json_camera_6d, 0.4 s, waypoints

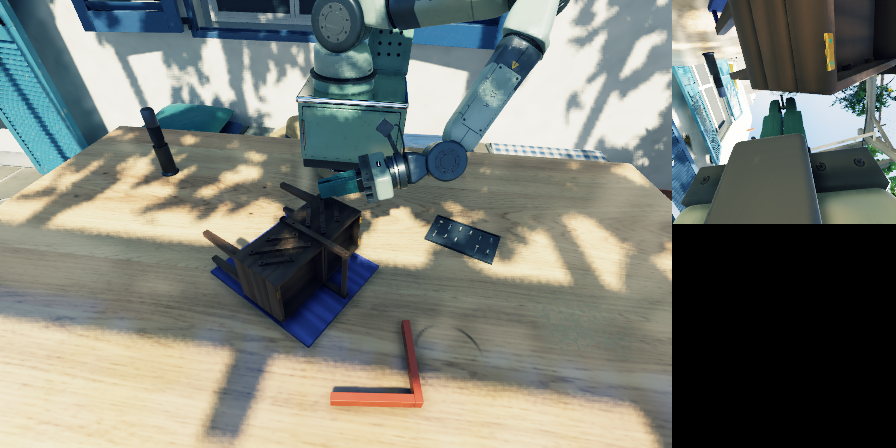R -20 -69 613, -97 21 13, 5 66 -75, 6. Camera 502, 1 -75 -66
{"arm": {"position": [-0.020, -0.069, 0.613], "rotation": [0.241, 0.720, 0.651, 0.047, 0.661, -0.749], "gripper": 0.006}}

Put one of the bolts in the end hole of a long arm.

{"arm": {"position": [-0.021, -0.067, 0.614], "rotation": [0.242, 0.719, 0.652, 0.048, 0.662, -0.748], "gripper": 0.000}}
